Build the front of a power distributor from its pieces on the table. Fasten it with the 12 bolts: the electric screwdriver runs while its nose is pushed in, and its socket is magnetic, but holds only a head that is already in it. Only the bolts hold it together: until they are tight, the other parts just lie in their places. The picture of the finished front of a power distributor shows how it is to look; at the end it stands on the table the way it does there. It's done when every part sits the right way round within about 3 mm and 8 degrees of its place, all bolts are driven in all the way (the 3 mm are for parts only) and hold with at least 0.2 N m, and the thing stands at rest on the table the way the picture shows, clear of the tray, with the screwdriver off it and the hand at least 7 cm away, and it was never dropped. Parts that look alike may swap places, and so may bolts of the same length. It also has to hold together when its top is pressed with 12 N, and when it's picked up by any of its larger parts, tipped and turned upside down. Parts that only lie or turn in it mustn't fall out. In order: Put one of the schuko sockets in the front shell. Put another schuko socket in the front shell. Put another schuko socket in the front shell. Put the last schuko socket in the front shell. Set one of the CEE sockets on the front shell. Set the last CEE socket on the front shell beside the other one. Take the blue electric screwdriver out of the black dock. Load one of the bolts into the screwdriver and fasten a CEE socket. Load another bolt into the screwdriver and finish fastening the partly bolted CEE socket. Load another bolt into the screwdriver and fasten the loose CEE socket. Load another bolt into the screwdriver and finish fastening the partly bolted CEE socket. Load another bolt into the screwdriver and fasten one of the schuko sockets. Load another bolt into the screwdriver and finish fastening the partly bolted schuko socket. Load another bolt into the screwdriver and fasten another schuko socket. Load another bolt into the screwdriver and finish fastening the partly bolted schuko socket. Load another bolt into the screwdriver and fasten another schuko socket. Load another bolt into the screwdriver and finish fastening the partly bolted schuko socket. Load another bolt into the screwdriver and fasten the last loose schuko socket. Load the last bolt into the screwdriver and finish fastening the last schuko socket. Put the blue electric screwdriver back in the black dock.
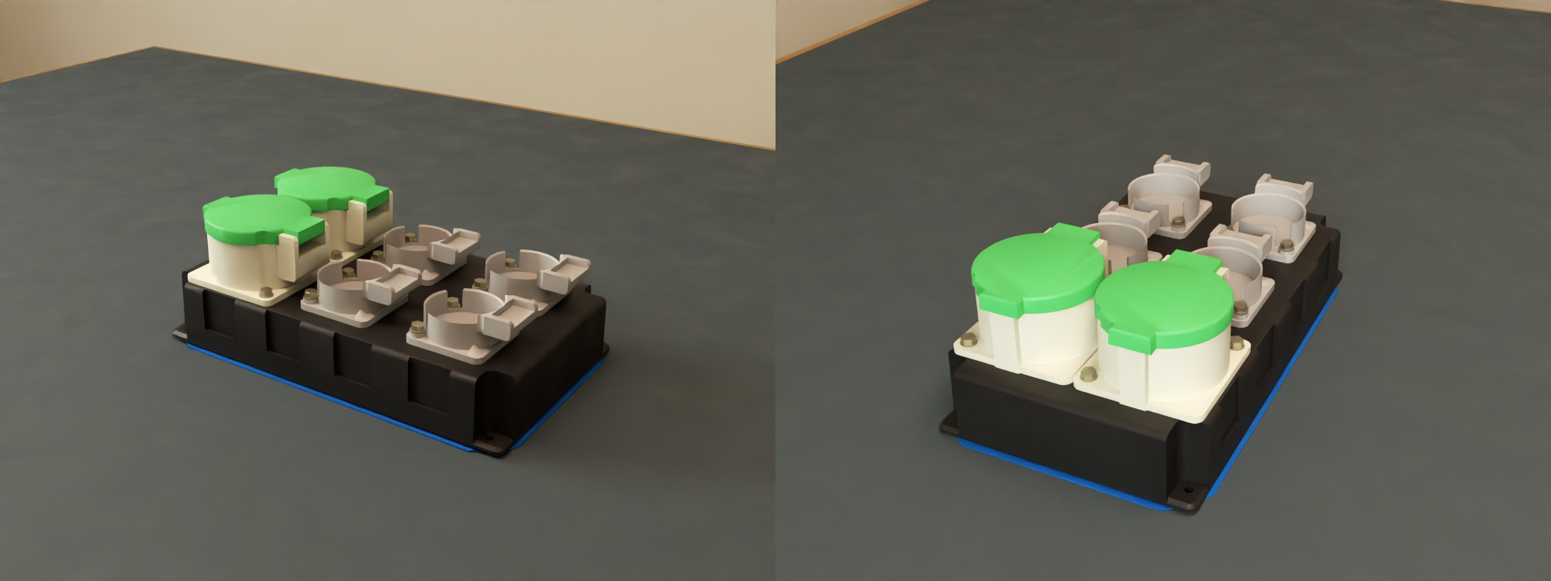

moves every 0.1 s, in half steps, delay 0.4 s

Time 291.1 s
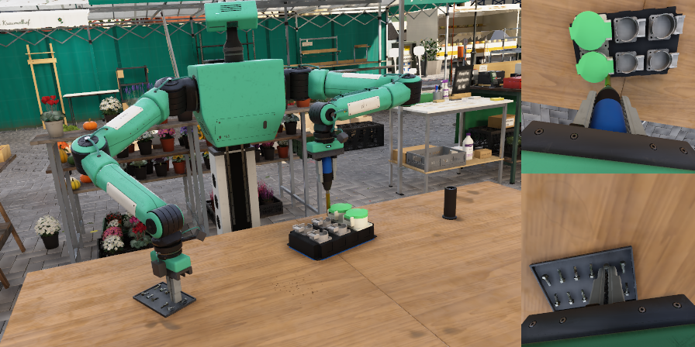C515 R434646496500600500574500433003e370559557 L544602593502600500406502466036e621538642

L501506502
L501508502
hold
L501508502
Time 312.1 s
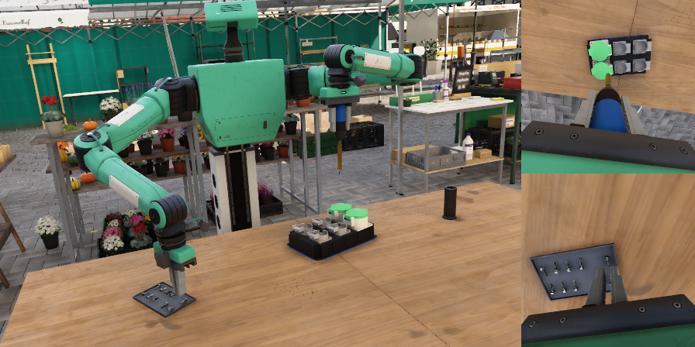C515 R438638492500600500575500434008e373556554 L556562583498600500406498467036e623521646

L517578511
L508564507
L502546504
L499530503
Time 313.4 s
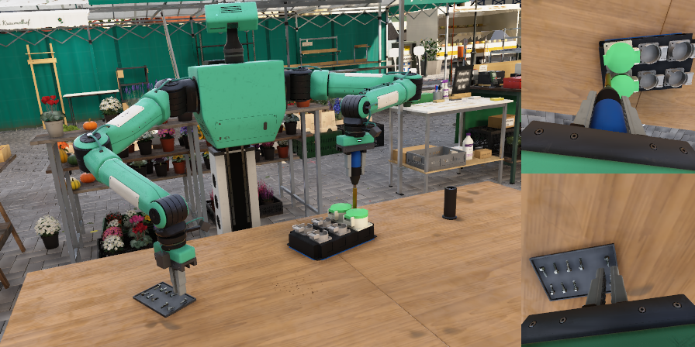C515 R438638492500600500575500434008e373557554 L566598589498600501406498467036e628537659

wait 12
R498504501 L496500502
R496512500 L495502503
R495518498498500501500 L495504503
R495516498 L496504502
R496512502 L498506501
R499510503 L499506503
R501510502 L499506503
R501512502 L499508503
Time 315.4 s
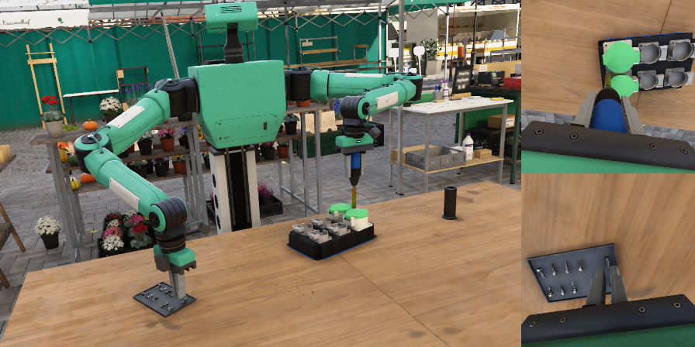C515 R437641492500600500575500434008e374558554 L566599589498600501406498467036e628538659

R497508504 L501508502
R496504505
L501504502
R497500504 L502504504500500500500
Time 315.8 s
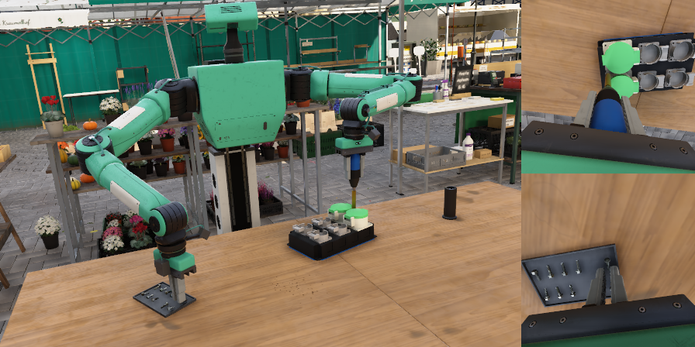C515 R437644492500600500575500434008e374559555 L566600589498600500406498467036e628538659

R499500503
R499502503 L498504505
R501502502
R500502500 L497504504
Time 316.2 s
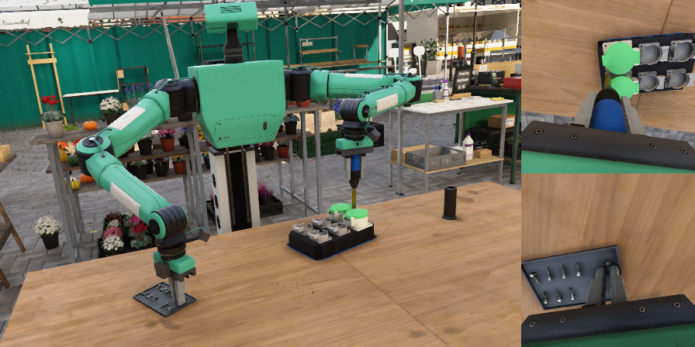C515 R436645492500600500575500434008e374559555 L566601589498600500406498466036e627539659

R502500499 L498500501
R501500502 L497496499
L499496498
R499500503500500500492 L502496499
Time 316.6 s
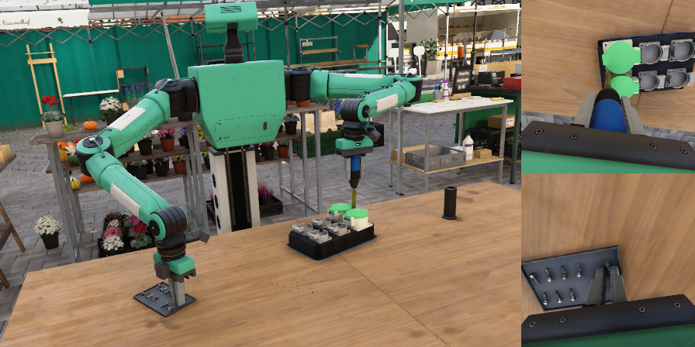C515 R436646492500600500575500434008e374560555 L566601589498600501406498466036e628539659

L501494502
L500492504
L499492503
hold
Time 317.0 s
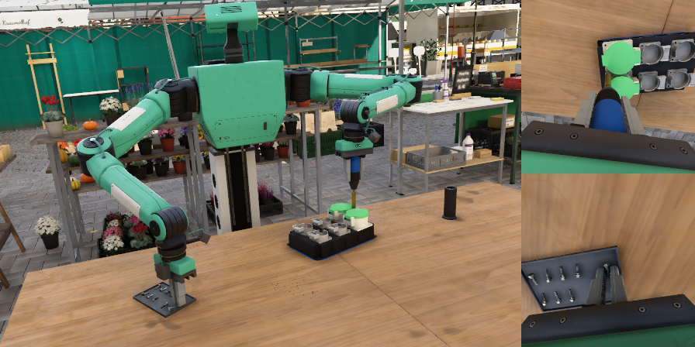C515 R437646492500600500575500434008e374560555 L566602589498600501406498466036e627539659

hold
hold
hold
hold
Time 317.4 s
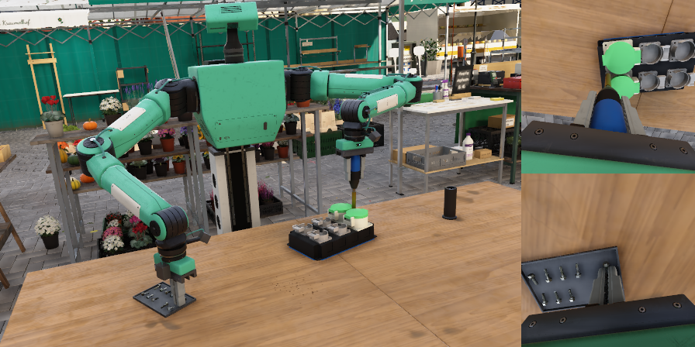C515 R437646492500600500575500434003e374560555 L566601589498600501406498466036e628539659

L499500503
L499504503
L498508501
L498510501
L498510501
L501512502
hold
